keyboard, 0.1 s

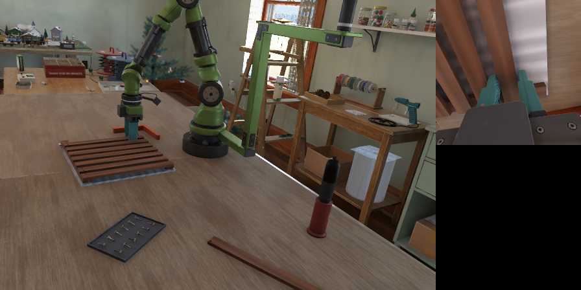R -264 447 1177, 0 100 0, -53 0 85, 30. Camera 476, 4 36 93, 99 -11 0

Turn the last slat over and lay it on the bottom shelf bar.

> r3
